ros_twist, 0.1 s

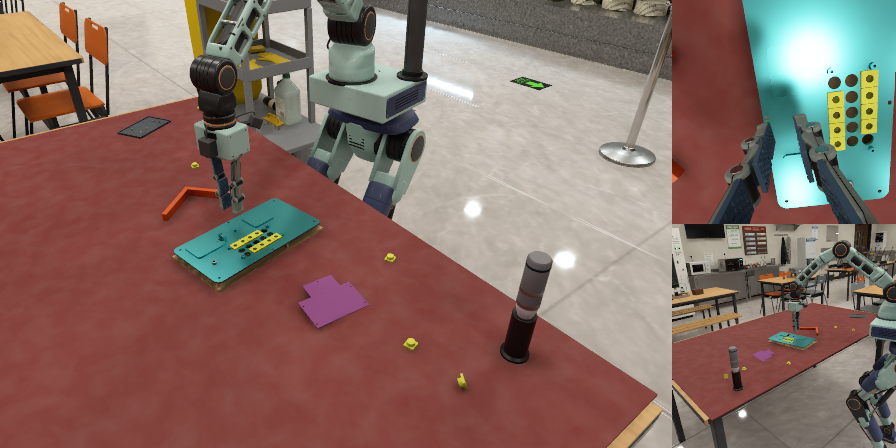R 590 108 86, 1 0 -100, -9 100 0, 24. Base. Camera 1172 901 671, -63 -53 -56, -64 77 -1

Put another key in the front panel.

twist: {linear: {x: -0.135, y: -0.172, z: -0.005}, angular: {x: 0.02, y: -0.03, z: 0.34}}
gripper: {position: 0.024}
cmd_vel: {linear: {x: 0.000, y: 0.000}, angular: {z: 0.00}}
